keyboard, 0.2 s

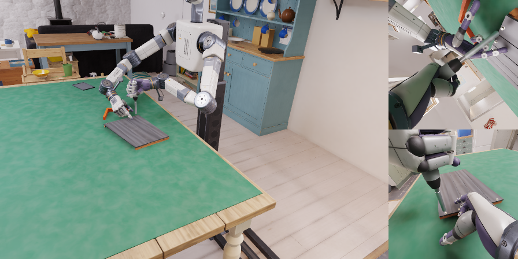R -328 706 1500, 68 72 10, 17 -3 -98, 70, tips 15 -12 123, 15 103 124, 7 43 74, -10 41 66, -21 39 60. L -326 555 1433, -48 9 -87, 87 -11 -48, 0, tips 34 -65 102, 20 -39 66, 5 -39 66, -9 -35 61, -22 -33 58. Base. Camera 733, 3 46 89, 100 -6 0

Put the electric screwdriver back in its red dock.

R> x15
